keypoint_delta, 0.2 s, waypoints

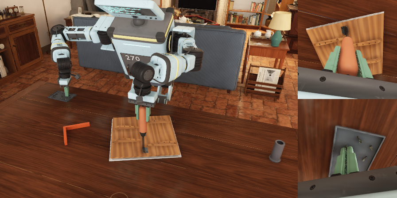R -516 769 1407, -5 100 0, 7 0 -100, 2. L -22 594 886, 0 100 0, -94 0 34, 32. Base. Camera 784, 0 50 87, 100 -1 0

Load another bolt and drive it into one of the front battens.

R500501499500500496500500505 L500506500530500489471500510 B500500500
